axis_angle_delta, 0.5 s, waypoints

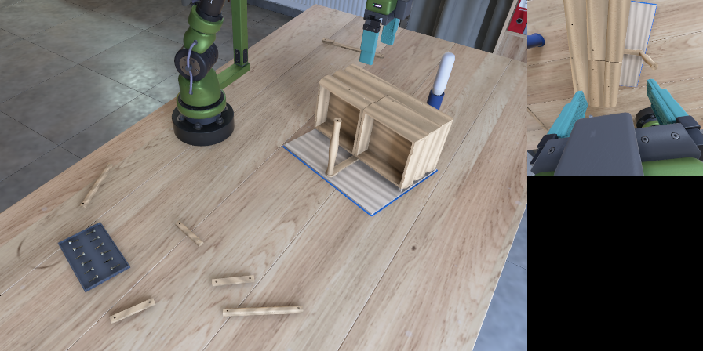R 406 131 1072, 0 0 -100, 0 -100 0, 94. Camera 708 -728 1533, -41 59 -69, 82 57 1

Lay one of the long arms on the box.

position: 3.3 -17.3 -8.0; rotation: -0.01 -0.02 1.00 13.3; gripper: 5.6
